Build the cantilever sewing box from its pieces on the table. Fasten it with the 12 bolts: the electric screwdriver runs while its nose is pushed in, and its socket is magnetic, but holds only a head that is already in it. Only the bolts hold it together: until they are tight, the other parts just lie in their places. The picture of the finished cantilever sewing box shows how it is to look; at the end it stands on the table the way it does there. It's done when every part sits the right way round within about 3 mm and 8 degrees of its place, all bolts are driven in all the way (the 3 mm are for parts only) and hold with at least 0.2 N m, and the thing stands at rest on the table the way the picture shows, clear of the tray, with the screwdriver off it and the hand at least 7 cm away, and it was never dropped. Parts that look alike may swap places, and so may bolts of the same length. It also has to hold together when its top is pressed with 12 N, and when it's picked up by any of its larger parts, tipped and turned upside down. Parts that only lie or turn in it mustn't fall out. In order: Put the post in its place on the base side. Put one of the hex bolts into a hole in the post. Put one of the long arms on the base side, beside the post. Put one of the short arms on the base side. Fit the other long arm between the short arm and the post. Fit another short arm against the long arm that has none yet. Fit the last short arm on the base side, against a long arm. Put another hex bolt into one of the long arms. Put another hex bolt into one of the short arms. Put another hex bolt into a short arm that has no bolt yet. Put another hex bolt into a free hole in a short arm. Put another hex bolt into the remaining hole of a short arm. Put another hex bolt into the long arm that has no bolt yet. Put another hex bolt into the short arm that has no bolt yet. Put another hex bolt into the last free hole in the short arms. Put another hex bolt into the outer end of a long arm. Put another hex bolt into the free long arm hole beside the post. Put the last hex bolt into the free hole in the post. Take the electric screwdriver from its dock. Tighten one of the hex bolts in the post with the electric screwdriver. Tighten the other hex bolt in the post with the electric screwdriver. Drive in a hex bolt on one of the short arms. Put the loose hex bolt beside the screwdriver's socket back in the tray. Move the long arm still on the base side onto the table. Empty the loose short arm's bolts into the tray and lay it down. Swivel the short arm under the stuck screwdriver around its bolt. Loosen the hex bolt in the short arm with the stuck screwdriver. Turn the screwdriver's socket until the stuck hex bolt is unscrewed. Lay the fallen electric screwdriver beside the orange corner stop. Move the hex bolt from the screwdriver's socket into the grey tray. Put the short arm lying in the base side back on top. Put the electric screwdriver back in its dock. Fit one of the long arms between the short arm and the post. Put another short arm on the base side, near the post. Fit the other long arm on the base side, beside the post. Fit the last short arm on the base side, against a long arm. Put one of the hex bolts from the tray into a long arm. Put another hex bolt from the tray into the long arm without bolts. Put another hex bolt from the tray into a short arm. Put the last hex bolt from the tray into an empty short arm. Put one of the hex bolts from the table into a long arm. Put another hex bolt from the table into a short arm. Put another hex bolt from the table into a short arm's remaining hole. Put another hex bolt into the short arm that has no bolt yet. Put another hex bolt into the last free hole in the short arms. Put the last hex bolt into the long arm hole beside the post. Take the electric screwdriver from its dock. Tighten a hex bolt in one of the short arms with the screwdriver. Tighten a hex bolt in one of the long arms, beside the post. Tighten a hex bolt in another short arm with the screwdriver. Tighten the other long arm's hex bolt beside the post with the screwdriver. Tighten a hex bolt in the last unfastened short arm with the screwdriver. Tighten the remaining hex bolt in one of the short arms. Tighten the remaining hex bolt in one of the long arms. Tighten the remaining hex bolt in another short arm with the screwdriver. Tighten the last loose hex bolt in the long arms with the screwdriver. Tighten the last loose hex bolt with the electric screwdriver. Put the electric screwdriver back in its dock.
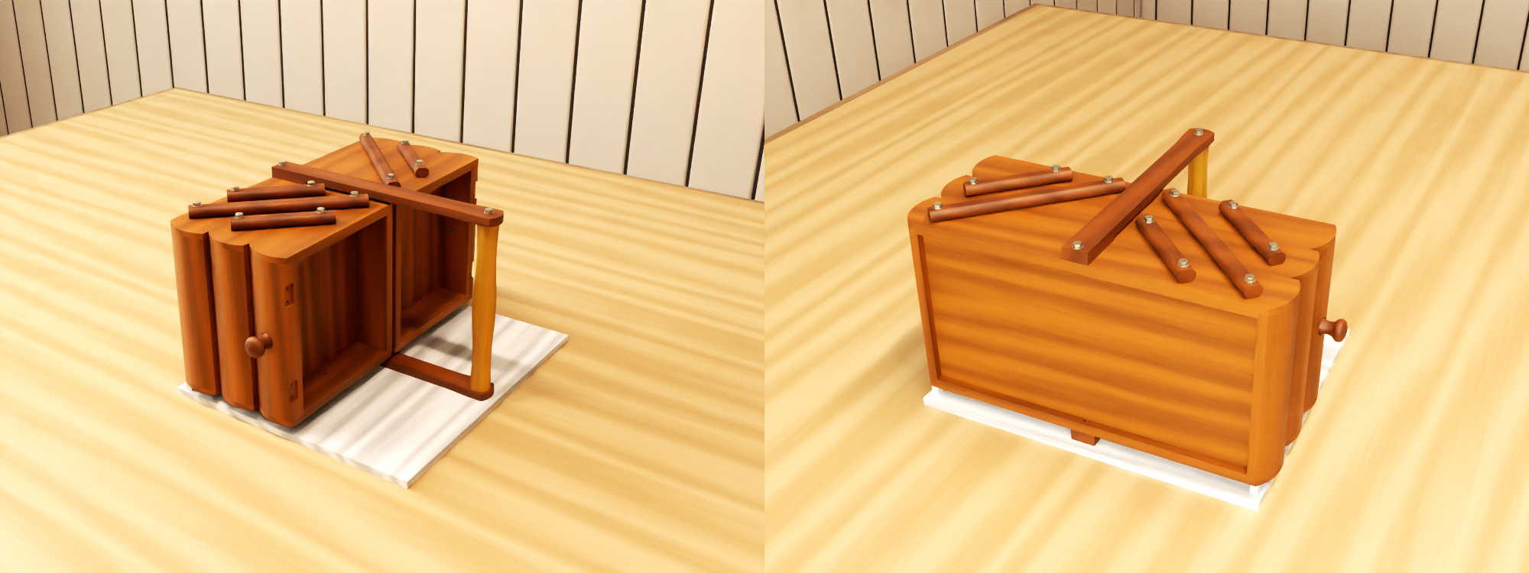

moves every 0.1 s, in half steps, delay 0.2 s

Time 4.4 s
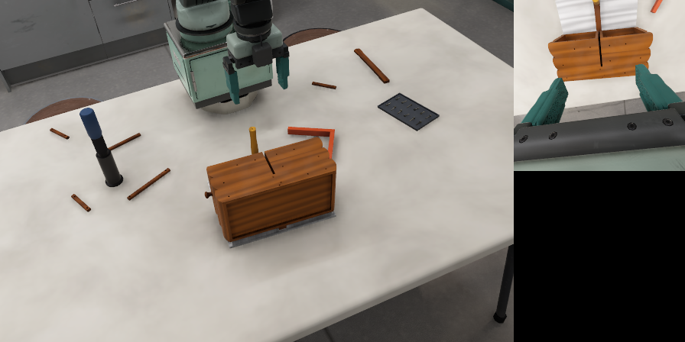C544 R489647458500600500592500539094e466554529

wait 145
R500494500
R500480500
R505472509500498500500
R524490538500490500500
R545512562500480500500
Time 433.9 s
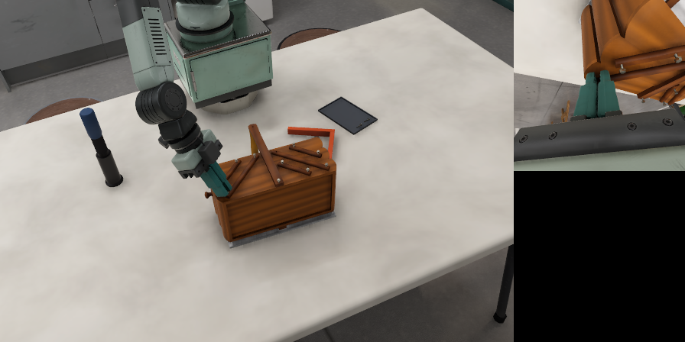C544 R468689430542589482546497589006e433580498

hold
hold
hold
hold
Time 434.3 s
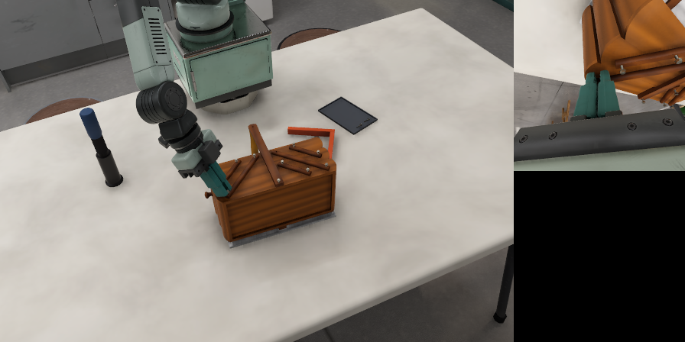C544 R468689430541589481546498589006e433580498

hold
hold
hold
hold
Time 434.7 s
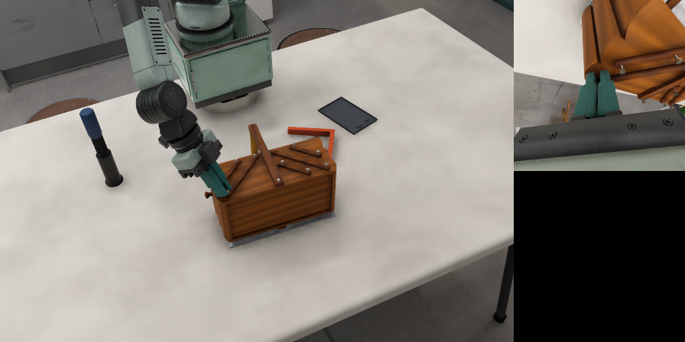C544 R468689430541589481546498589006e433580498

R499502501500500500500
R500502503494500500500
R500502503493500501500
R500502503
R500502503
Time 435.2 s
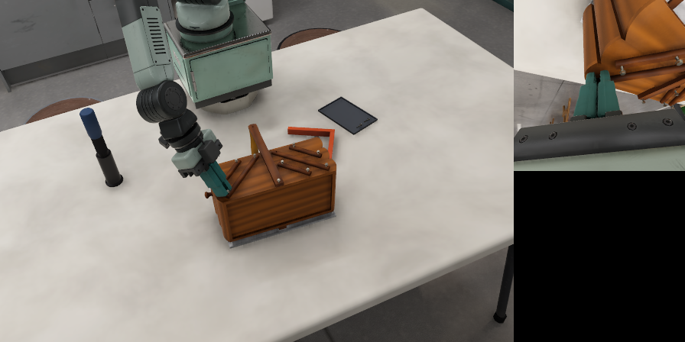C544 R468690430541588477546501589006e431579499

hold
hold
hold
hold
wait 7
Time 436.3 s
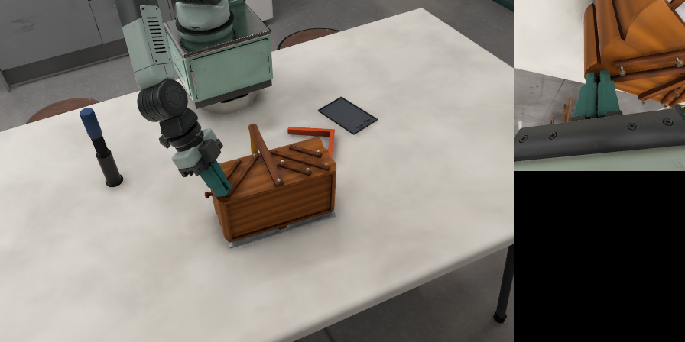C544 R468690430541588477546502589006e431579499

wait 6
R500502503500498500514
R500502503500498500507
hold
R500502503503500500500
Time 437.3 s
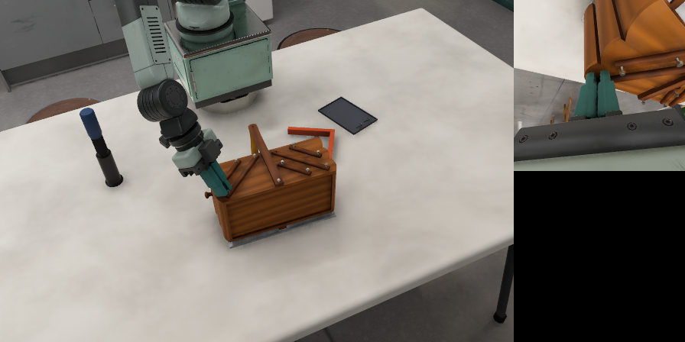C544 R468690430542588477545502589006e431579499

R500494500
R500476500
R510460510501498504500
R531456534505490511500
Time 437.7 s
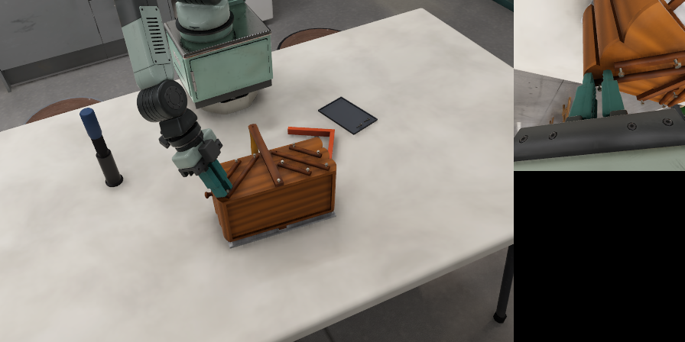C544 R468689431542588478545501589013e432578500

R551460554509484519500
R560472567510480526500
R567486574510478529515
R570494577510478529500
